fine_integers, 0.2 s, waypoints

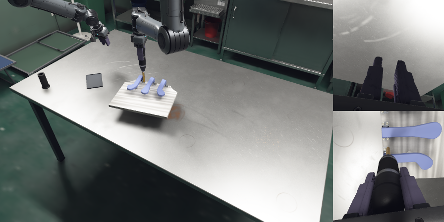R 224 -38 256, 0 1 -100, -97 -25 0, 36. L 388 300 183, 42 0 -91, 0 100 0, 22. Base. Camera -762 -586 900, 68 28 -68, 39 -92 1
22441,-3768,25598,-24807,19218,137,3599,38765,30010,18348,30,27045,-19,2155,0,0,0

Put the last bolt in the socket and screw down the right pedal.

22395,-3683,25099,-24752,19160,130,0,38761,30034,18366,30,27046,-18,2155,0,8,0
